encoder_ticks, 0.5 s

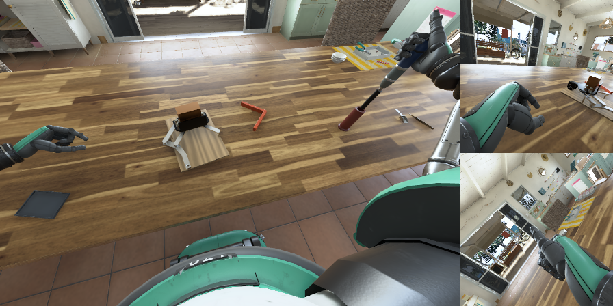R joints 14 42 45 86 82 -45 42, 531 -626 331, 85 52 -4, 52 -85 2, 0, tips 66 95 80, 22 35 63, 5 34 69, -11 29 64, -28 43 74. L joints 35 48 -15 51 125 -70 -41, 556 379 73, 1 -80 -59, -94 19 -27, 7, tips 14 -31 124, 15 -63 125, 7 -44 74, -10 -40 66, -21 -39 59. Torso joints 229. Base. Head -14 49. Camera 135 -19 506, 52 -16 -84, -24 -97 3
2212,2523,2563,3025,2977,1531,2526,0,66,95,80,22,35,63,5,34,69,-11,29,64,-28,43,74,2446,2598,1882,2632,3466,1246,1583,7,14,-31,124,15,-63,125,7,-44,74,-10,-40,66,-21,-39,59,229,0,0,2048,1888,2604

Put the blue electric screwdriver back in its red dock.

2213,2516,2557,3013,2976,1539,2508,0,64,96,80,22,38,60,5,37,62,-11,32,59,-28,42,73,2446,2598,1882,2632,3466,1245,1582,7,15,-31,124,15,-63,125,7,-44,74,-10,-40,66,-21,-39,59,229,0,0,2048,1889,2604
